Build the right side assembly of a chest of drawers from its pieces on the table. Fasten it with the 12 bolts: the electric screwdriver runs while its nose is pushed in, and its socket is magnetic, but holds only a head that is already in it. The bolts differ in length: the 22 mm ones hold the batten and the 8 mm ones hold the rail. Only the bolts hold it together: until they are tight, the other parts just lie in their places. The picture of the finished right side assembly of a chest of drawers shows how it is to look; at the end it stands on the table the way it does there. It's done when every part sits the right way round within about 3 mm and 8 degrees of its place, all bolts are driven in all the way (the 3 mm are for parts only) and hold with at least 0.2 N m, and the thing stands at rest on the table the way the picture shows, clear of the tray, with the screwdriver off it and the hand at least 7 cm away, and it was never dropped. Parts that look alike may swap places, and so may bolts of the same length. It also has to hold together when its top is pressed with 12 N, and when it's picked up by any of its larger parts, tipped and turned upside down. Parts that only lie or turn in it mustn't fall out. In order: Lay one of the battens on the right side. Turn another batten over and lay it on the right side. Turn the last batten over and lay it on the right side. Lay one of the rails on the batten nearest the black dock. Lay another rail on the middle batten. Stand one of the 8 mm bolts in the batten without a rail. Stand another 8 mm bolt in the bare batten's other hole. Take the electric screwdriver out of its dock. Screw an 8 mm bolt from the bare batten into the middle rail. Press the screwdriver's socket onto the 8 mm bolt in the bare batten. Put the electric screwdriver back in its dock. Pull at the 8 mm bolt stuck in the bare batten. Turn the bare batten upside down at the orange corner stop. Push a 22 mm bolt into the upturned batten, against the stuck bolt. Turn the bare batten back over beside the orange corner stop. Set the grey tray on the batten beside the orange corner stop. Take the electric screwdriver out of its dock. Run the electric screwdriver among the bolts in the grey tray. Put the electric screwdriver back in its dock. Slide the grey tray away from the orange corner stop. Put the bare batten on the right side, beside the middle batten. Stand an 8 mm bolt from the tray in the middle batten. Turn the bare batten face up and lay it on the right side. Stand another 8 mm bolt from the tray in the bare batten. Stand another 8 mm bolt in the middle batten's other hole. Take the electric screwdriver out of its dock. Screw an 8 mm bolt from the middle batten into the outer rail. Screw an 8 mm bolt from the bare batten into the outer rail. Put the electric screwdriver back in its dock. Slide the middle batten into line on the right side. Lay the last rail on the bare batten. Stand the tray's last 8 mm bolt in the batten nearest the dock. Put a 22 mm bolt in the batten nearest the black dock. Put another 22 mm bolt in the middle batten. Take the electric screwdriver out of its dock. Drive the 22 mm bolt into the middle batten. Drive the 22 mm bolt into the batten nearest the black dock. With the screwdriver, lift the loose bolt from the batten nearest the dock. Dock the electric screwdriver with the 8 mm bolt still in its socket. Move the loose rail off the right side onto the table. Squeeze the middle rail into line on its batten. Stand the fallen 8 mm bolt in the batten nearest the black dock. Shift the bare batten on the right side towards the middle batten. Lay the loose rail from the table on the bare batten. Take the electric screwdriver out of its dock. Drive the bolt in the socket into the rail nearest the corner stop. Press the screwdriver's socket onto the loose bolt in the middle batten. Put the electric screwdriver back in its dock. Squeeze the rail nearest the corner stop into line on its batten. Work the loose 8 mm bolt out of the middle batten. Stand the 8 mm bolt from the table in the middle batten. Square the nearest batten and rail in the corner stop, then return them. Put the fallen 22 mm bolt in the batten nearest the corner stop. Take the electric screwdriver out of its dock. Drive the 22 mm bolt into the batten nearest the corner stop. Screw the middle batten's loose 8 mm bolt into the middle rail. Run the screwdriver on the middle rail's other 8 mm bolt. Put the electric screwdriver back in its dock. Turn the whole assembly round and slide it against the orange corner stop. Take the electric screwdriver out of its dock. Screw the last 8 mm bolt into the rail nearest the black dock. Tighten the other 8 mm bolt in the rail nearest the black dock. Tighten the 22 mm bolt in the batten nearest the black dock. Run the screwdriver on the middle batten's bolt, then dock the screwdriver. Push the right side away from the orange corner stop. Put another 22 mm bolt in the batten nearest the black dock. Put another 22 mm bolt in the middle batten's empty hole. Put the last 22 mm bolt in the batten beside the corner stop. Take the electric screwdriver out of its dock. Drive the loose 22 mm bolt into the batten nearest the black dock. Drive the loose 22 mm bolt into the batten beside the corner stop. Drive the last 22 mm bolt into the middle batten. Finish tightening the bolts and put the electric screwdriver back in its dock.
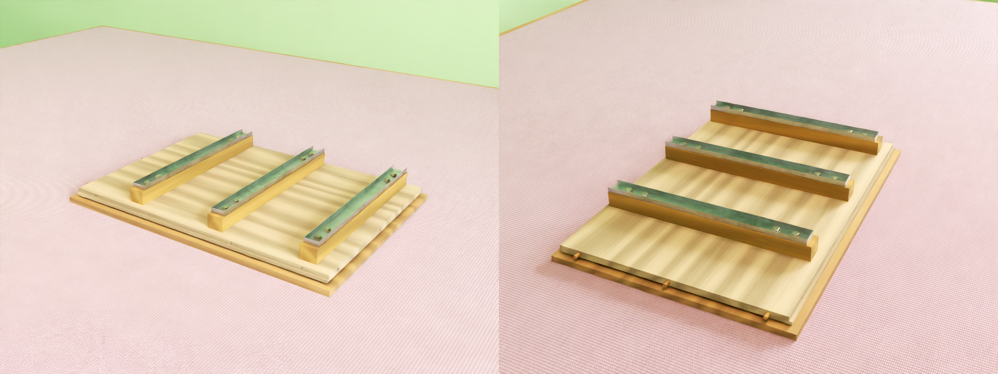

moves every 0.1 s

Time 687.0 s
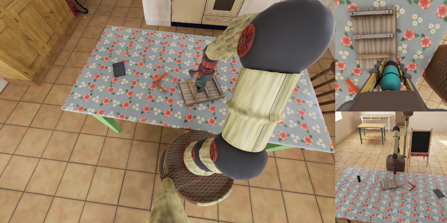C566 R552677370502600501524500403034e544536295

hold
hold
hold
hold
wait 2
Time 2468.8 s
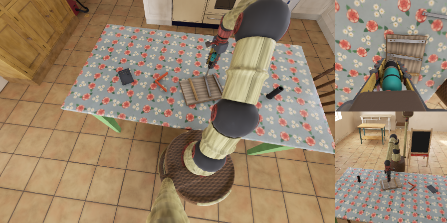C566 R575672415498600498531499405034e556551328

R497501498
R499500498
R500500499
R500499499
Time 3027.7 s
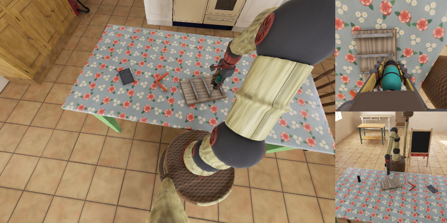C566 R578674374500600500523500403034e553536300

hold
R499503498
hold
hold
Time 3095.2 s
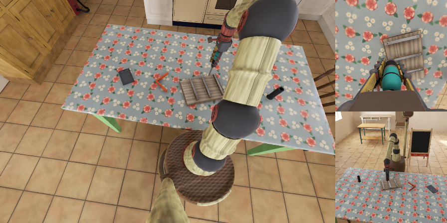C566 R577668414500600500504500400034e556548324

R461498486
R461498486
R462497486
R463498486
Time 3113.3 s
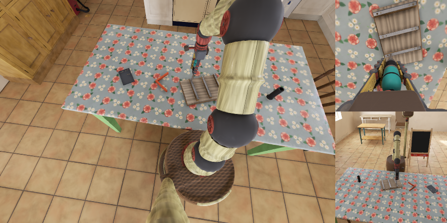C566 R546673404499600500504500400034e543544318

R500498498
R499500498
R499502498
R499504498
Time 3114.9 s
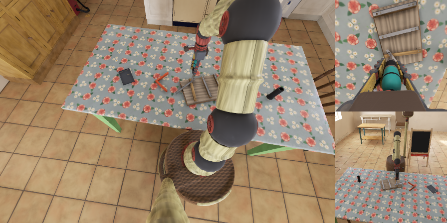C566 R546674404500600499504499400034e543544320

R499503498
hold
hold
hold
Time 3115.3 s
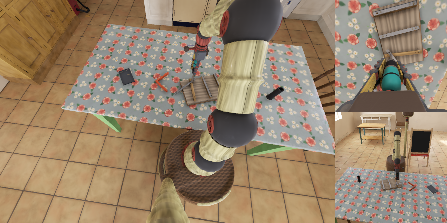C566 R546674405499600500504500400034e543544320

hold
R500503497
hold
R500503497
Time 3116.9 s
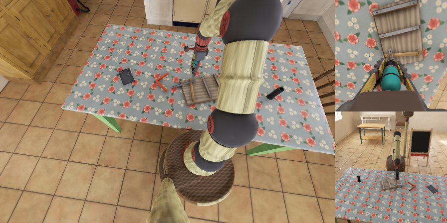C566 R546674404499600500504500400034e544544319

hold
hold
R501503498
hold
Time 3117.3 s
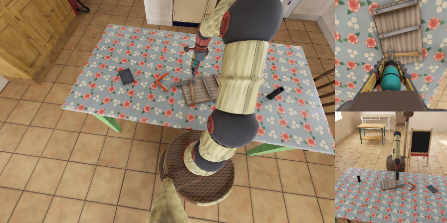C566 R546674404498600500504500400034e544544319

hold
hold
hold
hold
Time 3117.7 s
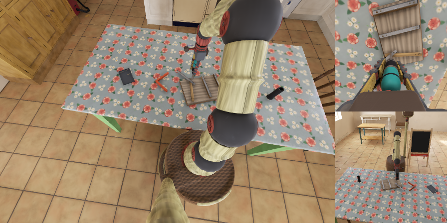C566 R546674404498600500504500400034e544544319

R501503498
hold
hold
hold
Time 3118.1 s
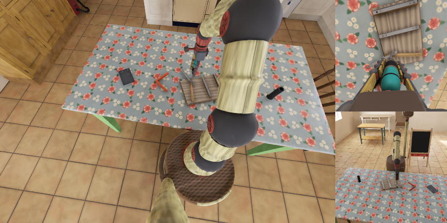C566 R546674404498600500504500400034e544544319

hold
hold
hold
hold
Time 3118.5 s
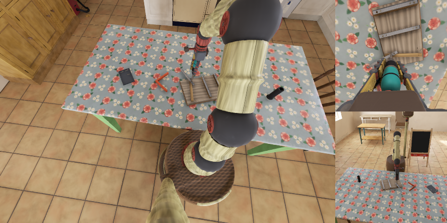C566 R546674404498600500504500400034e544544319

hold
R501503499
hold
R501503498
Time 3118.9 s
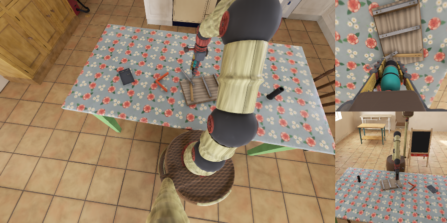C566 R546675404499600500504500400034e544545320

hold
hold
hold
hold
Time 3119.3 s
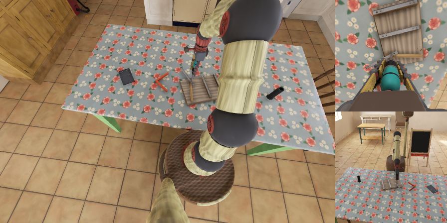C566 R546675404498600500504500400034e544544320

hold
hold
hold
R501503498
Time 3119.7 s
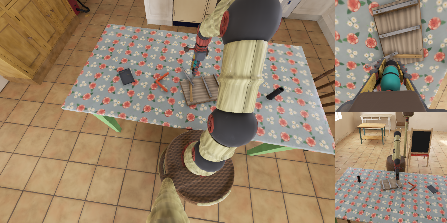C566 R546675404498600500504500400034e544545320

hold
hold
hold
hold
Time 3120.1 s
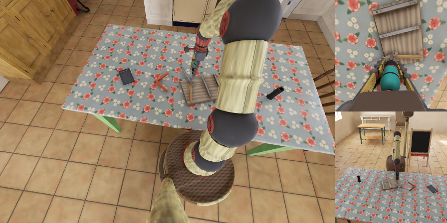C566 R546675404498600500504501400034e544545319

hold
hold
hold
R500503497
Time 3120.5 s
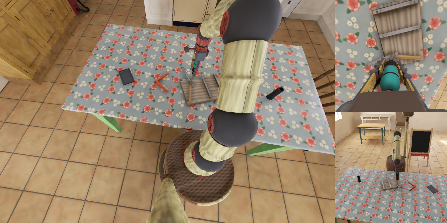C566 R546675404498600500504501400034e544544319

hold
hold
hold
hold
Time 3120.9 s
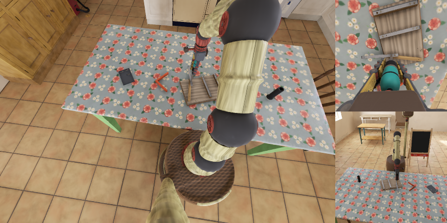C566 R546675405499600500504500400034e543545320

hold
hold
hold
hold
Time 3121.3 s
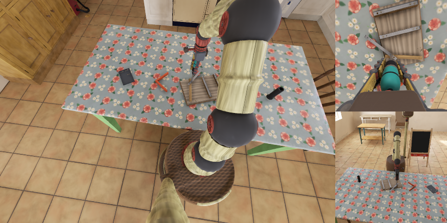C566 R546675405499600501504501400034e543545320

R500503497
hold
hold
hold
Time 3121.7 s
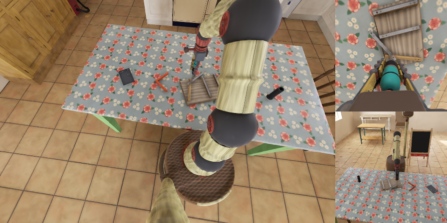C566 R546675404499600500504500400034e543545320

hold
R500503498
hold
hold
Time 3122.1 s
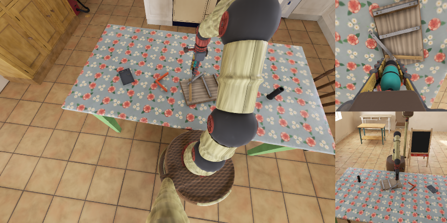C566 R546675405500600500504500400034e543545320

hold
R500503497
hold
hold
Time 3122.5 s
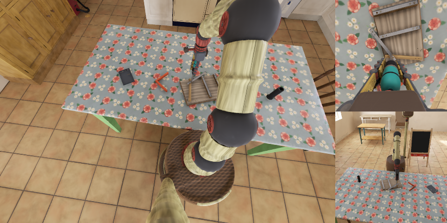C566 R546675405500600500504500400034e543545320

hold
hold
hold
hold
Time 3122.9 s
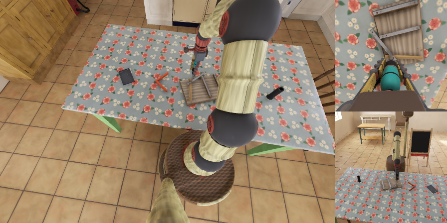C566 R546675405499600501504501400034e543545320

hold
hold
hold
hold
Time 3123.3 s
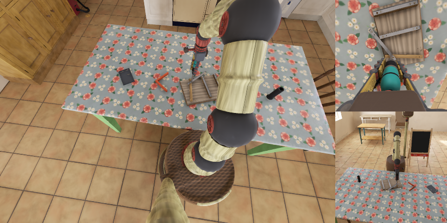C566 R546675405499600501504501400034e543545320

hold
hold
hold
hold
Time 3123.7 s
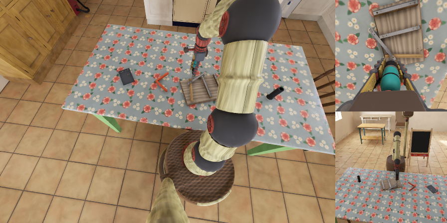C566 R546675405499600501504501400034e543545320

hold
hold
hold
hold
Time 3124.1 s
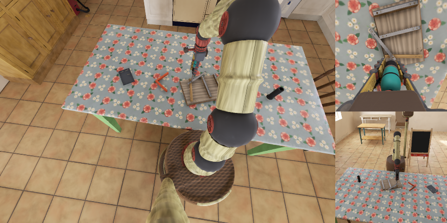C566 R546675404499600500504500400034e543545320

hold
hold
hold
hold
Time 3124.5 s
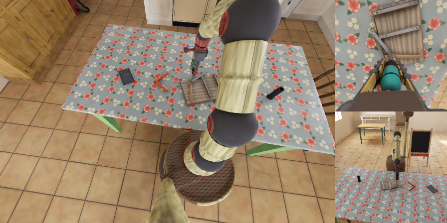C566 R546675404499600500504500400034e543545320

hold
R499503497
hold
hold
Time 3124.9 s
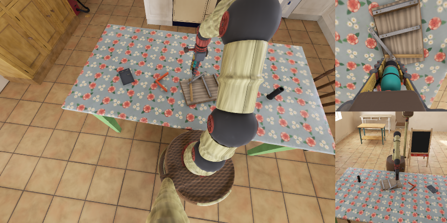C566 R546675404499600500504500400034e543545320

hold
hold
hold
R500503498
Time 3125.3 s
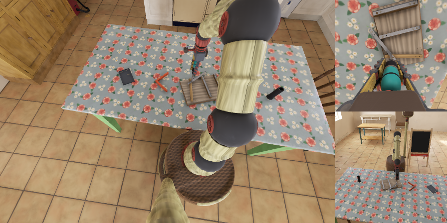C566 R546675404500600500504500400034e543545320

hold
hold
hold
hold
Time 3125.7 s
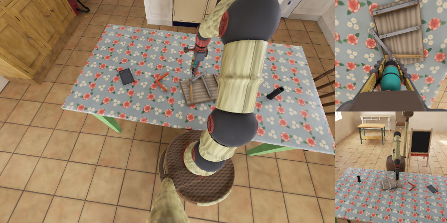C566 R546675405500600500504500400034e543545320

hold
R499503497
hold
hold
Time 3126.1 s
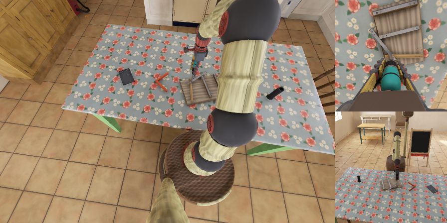C566 R546676404500600500504500400034e543545320

hold
hold
hold
hold
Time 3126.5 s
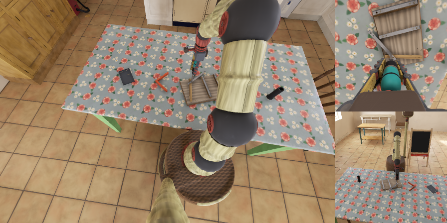C566 R546676404499600500504500400034e543545320

hold
hold
hold
R500504498
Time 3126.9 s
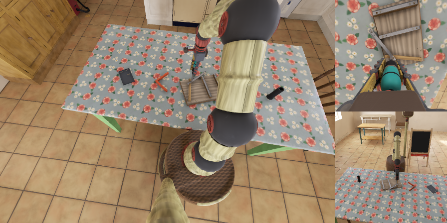C566 R546676404500600500504500400034e543545320

R499502498
R500504498
R500503498
hold
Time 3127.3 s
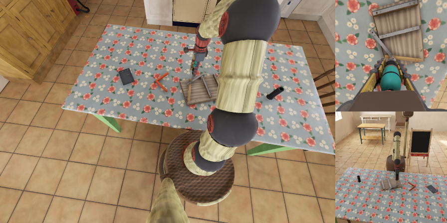C566 R546676404500600500504500400034e543545320

hold
hold
hold
hold
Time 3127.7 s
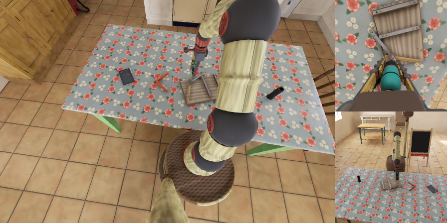C566 R546676404499600500504500400034e544545320

hold
hold
hold
hold
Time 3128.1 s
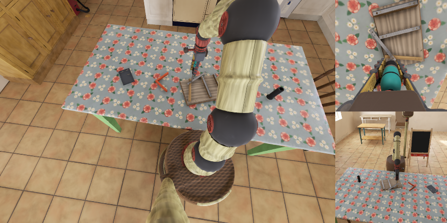C566 R546676404500600500504500400034e543545320

hold
hold
hold
hold
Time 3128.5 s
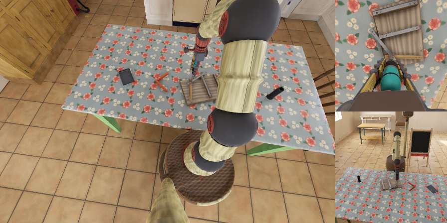C566 R546676405500600500504500400034e543545320

hold
hold
hold
hold
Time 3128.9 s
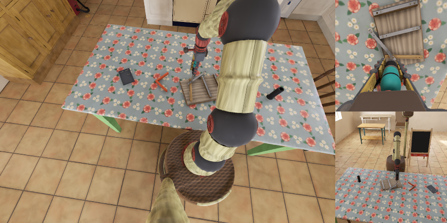C566 R546676405500600500504500400033e543545320

hold
hold
R499503497
hold
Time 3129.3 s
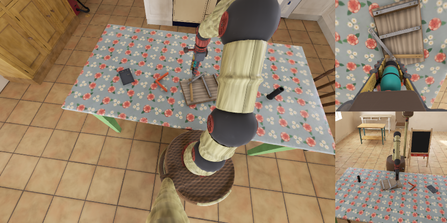C566 R546676405500600500504500400033e543545320

R500504497
R499503497
hold
hold
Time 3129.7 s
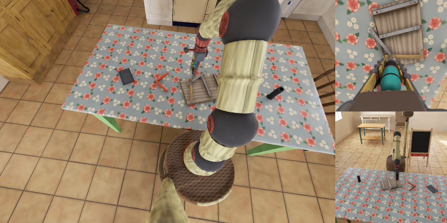C566 R546676404499600501504501400034e543545320

hold
hold
hold
hold
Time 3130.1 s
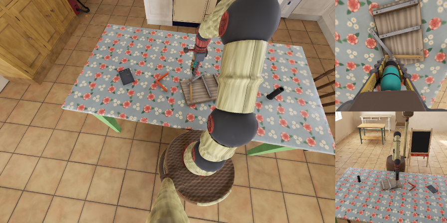C566 R546676404500600501504501400033e543545320

hold
hold
hold
R500502498
